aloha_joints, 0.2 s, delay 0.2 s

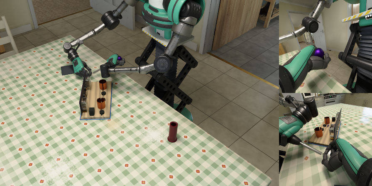R joints 34 24 -25 53 86 -88 -48, 433 -161 26, -58 33 -75, 51 86 0, 0, tips 18 39 106, 19 52 108, 7 45 63, -10 43 56, -22 42 51. L joints 31 6 -51 67 99 -95 -69, 249 -88 78, -69 -18 -70, 31 81 -50, 0, tips 35 -64 103, 20 -37 69, 5 -36 69, -9 -31 64, -22 -30 62. Torso joints 318. Base. Camera 989 1219 1069, -43 -64 -63, -83 56 -1
[0.540, 0.105, -0.886, 1.164, 1.728, -1.651, -1.197, 0.00, 0.035, -0.064, 0.103, 0.020, -0.037, 0.069, 0.005, -0.036, 0.069, -0.009, -0.031, 0.064, -0.022, -0.030, 0.062, 0.589, 0.413, -0.432, 0.926, 1.493, -1.541, -0.846, 0.00, 0.018, 0.039, 0.106, 0.019, 0.052, 0.108, 0.007, 0.045, 0.063, -0.010, 0.043, 0.056, -0.022, 0.042, 0.051, 0.318, 0.000, 0.000, 0.000]

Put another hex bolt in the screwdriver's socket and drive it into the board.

[0.547, 0.099, -0.886, 1.159, 1.726, -1.650, -1.198, 0.00, 0.034, -0.065, 0.102, 0.021, -0.046, 0.056, 0.006, -0.043, 0.058, -0.010, -0.041, 0.055, -0.021, -0.040, 0.048, 0.590, 0.412, -0.432, 0.923, 1.493, -1.541, -0.848, 0.00, 0.019, 0.044, 0.104, 0.020, 0.048, 0.105, 0.007, 0.045, 0.063, -0.010, 0.043, 0.056, -0.022, 0.042, 0.052, 0.318, 0.000, 0.000, 0.000]
